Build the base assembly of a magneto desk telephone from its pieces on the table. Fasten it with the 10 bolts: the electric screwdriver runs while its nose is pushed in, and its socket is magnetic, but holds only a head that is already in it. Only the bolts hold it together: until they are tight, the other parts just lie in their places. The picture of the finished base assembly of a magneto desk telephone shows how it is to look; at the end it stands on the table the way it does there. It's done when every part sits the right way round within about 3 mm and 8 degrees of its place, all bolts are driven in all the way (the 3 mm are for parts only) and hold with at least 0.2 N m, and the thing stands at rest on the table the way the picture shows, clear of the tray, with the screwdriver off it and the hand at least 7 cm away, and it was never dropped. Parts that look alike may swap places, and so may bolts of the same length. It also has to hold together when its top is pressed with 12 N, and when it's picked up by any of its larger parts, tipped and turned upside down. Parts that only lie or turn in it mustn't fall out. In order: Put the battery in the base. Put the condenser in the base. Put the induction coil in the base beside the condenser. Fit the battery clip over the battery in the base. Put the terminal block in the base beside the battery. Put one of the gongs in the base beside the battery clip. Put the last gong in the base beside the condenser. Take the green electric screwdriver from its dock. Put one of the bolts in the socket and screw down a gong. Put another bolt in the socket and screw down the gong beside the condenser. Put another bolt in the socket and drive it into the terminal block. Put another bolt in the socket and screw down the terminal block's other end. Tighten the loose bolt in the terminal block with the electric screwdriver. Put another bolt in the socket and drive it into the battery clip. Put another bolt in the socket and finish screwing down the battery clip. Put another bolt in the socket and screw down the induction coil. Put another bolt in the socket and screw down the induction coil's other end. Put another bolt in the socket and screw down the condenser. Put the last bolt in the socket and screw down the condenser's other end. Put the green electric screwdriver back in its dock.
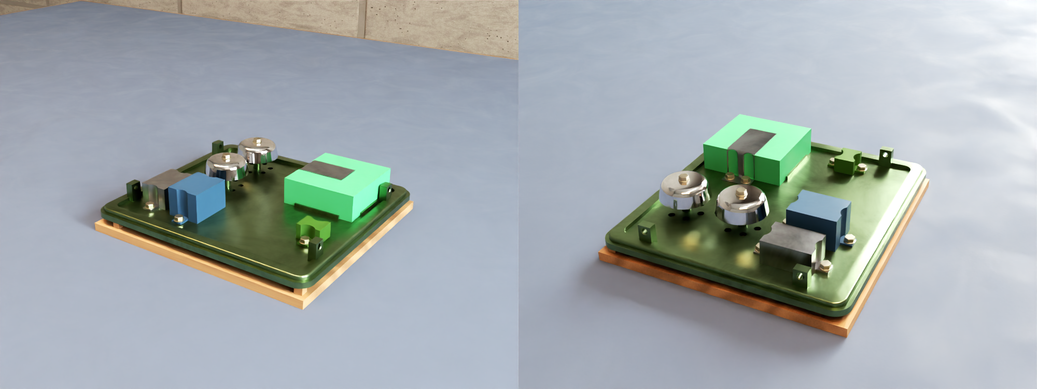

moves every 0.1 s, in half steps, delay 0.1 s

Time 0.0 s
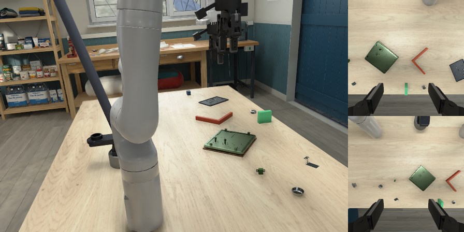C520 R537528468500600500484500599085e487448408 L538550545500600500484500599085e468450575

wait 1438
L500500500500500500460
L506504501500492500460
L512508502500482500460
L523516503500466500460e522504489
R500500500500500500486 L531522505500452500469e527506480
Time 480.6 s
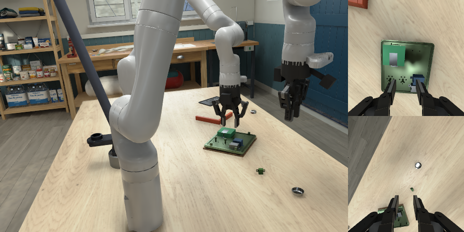C520 R578570437502599511429510430031e507455421 L547600500501600499590499455040e508470547

R567492472526476489500e548508433 L556486430502486501500
R568490480529476488500e548512424 L552496419500486500500
R559486491530474487500e542512425 L547502409500484500500
R541486508531474485500 L533510404500484500500
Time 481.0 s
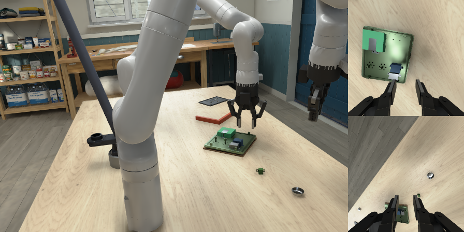C520 R591569433506596528442526423031e514457410 L557598486500600500593500464040e513476540

R516484529530474482500 L521516402500484500500
R485490549530476482500 L507526402500484500500
R464492558531476480500e475490453 L498534406498486499500
R452492560529478479500e470490441 L492542414499486497500
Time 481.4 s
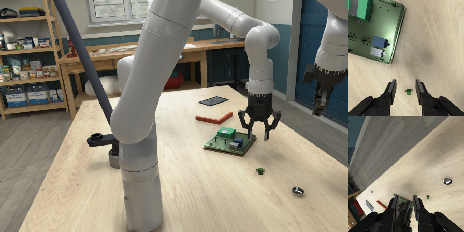C520 R591566442510585552465552422031e516457397 L561603463499600500597501477040e517490520

R449492557527480478500e471492444 L493548433501486498500
R452492551524482481500 L491546450500490500500
R463496539519486485500 L496536470498494499500
R474498527515490490500 L498524487
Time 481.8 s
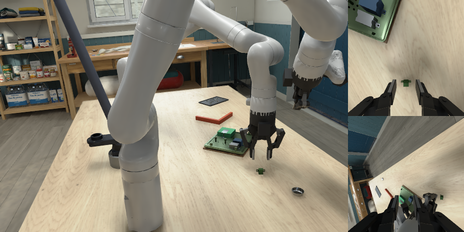C520 R581565452513574566483567428031e511456389 L559612452500600500599500484040e518499510

R485498515508496493500 L498512495498498499500
R493500505504498497500
hold
L500500500
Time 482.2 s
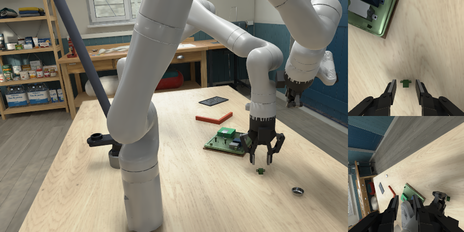C520 R579564454514571569487571430031e511456388 L559614452500600500599500485040e518500509

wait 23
L500502500
L500506500
L500510500
L497516501
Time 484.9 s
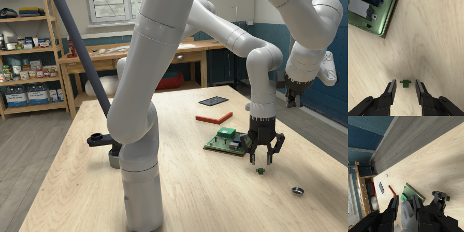C520 R580564454513571569487571430031e511456387 L559614451500600499599500485040e518500509

L497518501
L500520500
L502516501
L501512498
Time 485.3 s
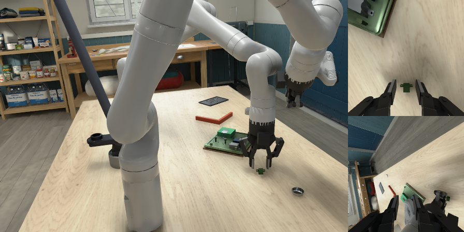C520 R580564454513571569487571430031e511456387 L559618452500600500599500485040e519502508

L500506500500498500500
hold
hold
hold
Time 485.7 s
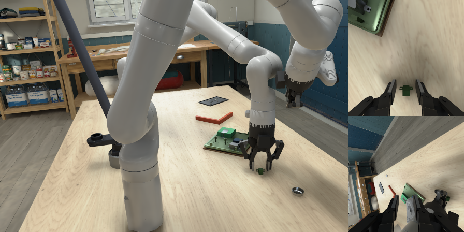C520 R580564454513571569487571430031e511456387 L559619452500600500599500486040e519502508

L500500500500500500478
hold
hold
L500500500
hold
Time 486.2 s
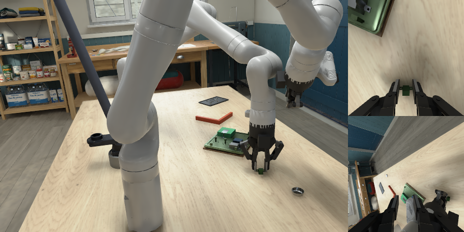C520 R580564454513571569487571430031e511456387 L559619451500600500599500486026e519502508

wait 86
L500496500
L499488502
L497476505496502500500
R501502503 L491466516490502501500
R501506507 L487456532485500503500
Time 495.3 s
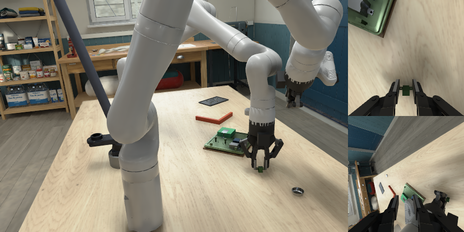C520 R580565454513571569487571430031e511456387 L558617452500600499599500486026e518500509

R500514513 L481446549479500505500
R499522522 L473442567475502505500
R501528528 L473440581472502505500
R505530528 L480440584468502508500
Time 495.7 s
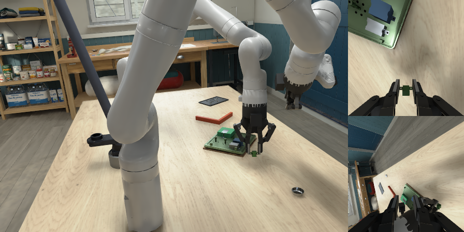C520 R580568458513571569487571430031e515457388 L554605464497598483599500485026e517481534

R507526522 L497438578467502507500
R502516517 L519442567467502507500
R501508510 L540442544467502507500
L566446522468504508500
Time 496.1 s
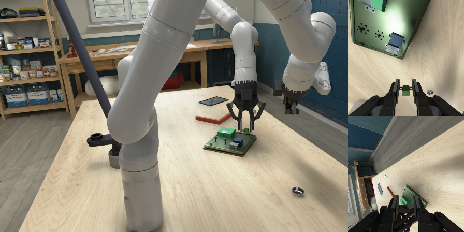C520 R581573462513571569487571430031e519459388 L555593479494592461599500484026e517476562

L583450497467504507500e555560575
L592458477467502507500
L591466465469500506500
L576478459472502505500
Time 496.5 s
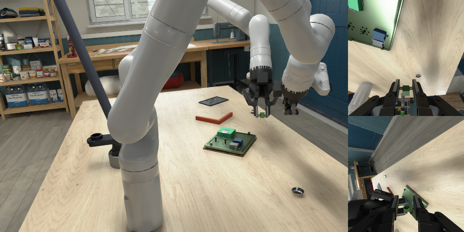C520 R581573462513571569487571430031e519459388 L569583478490582443598500482026e526485572

R500500500502500501500 L559488466478502504500
L537494477486500501500
R502500501 L521494486491500500500
L508498493
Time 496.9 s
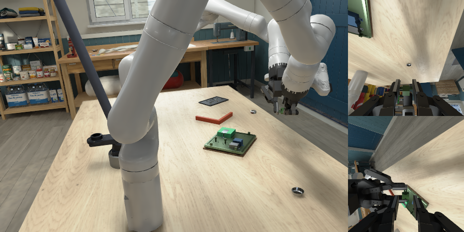C520 R581573462513570570487571431031e519459388 L582580472487572432598500481026e535497573

R500500500
hold
L500500500
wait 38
R501502503
R503506506
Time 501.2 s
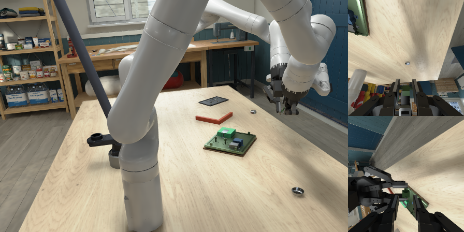C520 R581573462513570570487571431031e519460388 L583580471487571430598499481026e535498573

R503512511
R502512513
R500512513
R501510510499500497500
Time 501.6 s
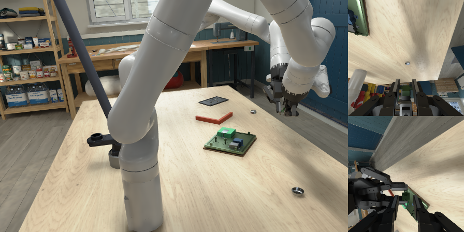C520 R581575464513570570486571431031e521461388 L583580471487571430598499481026e535498573

R501506507
R500502504
hold
hold
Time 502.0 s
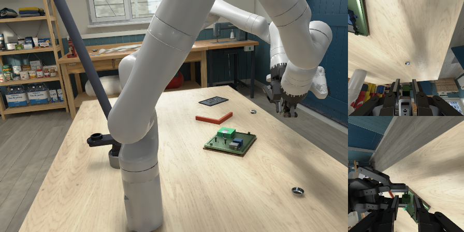C520 R582576466514571570487571431031e523461389 L583580471487571430598499481026e535498573

R500500500500502500479
hold
R500498500500500500500
hold
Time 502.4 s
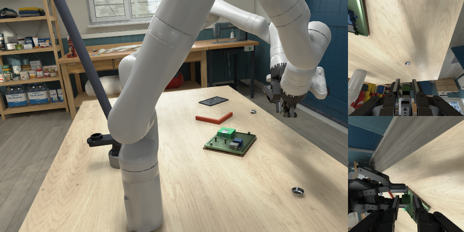C520 R582576466514570569487571431017e522461389 L583579471487571430598499481026e535498573

hold
R500500500
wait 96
L500500500500500500515
L500500500500500500511
hold
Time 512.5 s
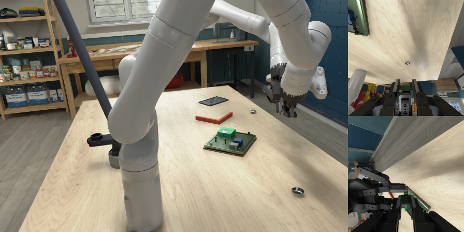C520 R582576466514571569487571431017e522461389 L583579471487571430598499481026e535498573

hold
hold
L500498500
L501496503
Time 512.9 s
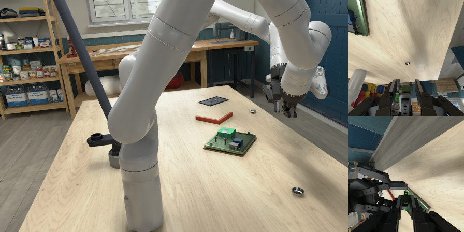C520 R582576466514571569487571431017e522461389 L583580471487571430598499481037e535498573

L501490510
L503482520503500499500
L502474535505502496500e489482517
L497470548508506493500
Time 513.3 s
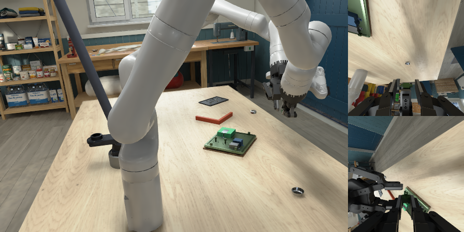C520 R582576466514570570487571431017e522461389 L583577474487571431598499481037e534497574

L492472570512510491500
L480474584516514488500
R498502504499500502500 L477480599519514485500
R494504511495502504500 L469484599520516484500
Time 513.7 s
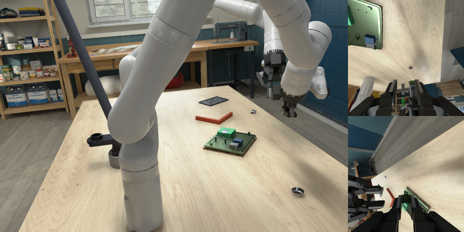C520 R581576466514571569486571431017e523461389 L580571492489580441596492472037e525486581

R489508526488504505500 L465490599519518485500e451454533
R480512541483506507500 L466496597521518486500
R475518550479508509500e477484590 L468498589520516488500
R474520552479508509500e472486603 L471494575516514491500
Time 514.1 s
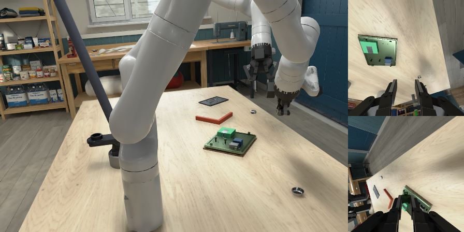C520 R578579472512577563481564426017e521460395 L574569511491587452591487460037e517479586

R473518554479508509500e469490604 L474496570515512492500
R472520553477508508500e469496599 L475498564513512493500
R474522552477510508500e467502600 L476500562513512493500
R477522551477510508500e466508602 L478502563514512494500
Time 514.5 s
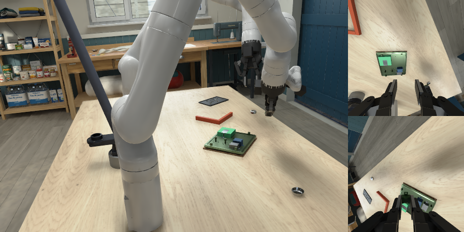C520 R573583483510586550472551418017e516458416 L568569525493592462586486451037e508472590

R476524553477510508500e466516605 L475502559515514492500
R472528556477510508500e464522610 L475502564515514492500
R471534557476510507500e460532617 L472504569517512493500
R470542561473510508500e456548628 L470504577517514493500
